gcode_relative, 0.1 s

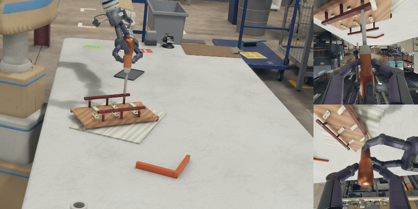R 485 -44 250, 44 8 -89, -14 99 2, 29, tips 0 -23 145, 0 22 145. L 484 -37 199, 36 -88 -31, 93 38 0, 23, tips 0 20 145, 0 -19 146. Base. Camera 1030 -1779 739, -22 91 -36, 96 27 9

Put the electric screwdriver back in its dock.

T1 G91 G1 X0.0 Y0.0 Z0.0 A0.0 B0.0 C0.0 S14.0
T2 G91 G1 X-0.4 Y0.3 Z-0.6 A0.0 B0.0 C0.0 S8.3
